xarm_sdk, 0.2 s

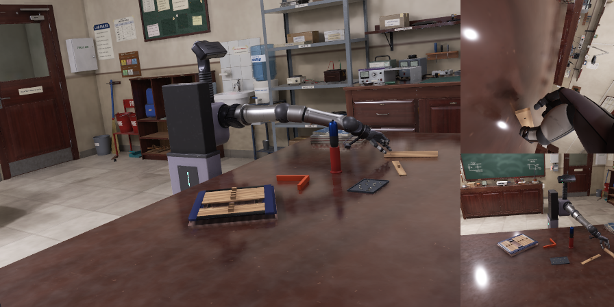R 215 -843 30, -5 -72 -69, 100 -8 0, 24, tips 13 14 105, 13 65 105, 5 37 62, -8 34 55. Base. Camera -1837 -1605 526, 77 61 -20, 60 -79 -11
arm.set_servo_cartesian([214.6, -842.6, 29.9, 179.6, 46.1, 85.4])
arm.set_gripper_position(252)
arm.move_thumb(12.6, 14.5, 104.6)
arm.move_index(12.8, 65.1, 105.4)
arm.move_middle(4.9, 36.9, 62.0)
arm.move_ring(-8.3, 33.7, 55.3)
base.move(0.0, 0.0, 0.0)

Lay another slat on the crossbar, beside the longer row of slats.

arm.set_servo_cartesian([214.9, -841.9, 17.7, 179.5, 46.0, 85.2])
arm.set_gripper_position(160)
arm.move_thumb(12.6, 22.5, 103.6)
arm.move_index(12.8, 58.1, 104.4)
arm.move_middle(4.9, 36.9, 60.0)
arm.move_ring(-8.3, 33.7, 53.3)
base.move(0.2, 0.2, 0.0)
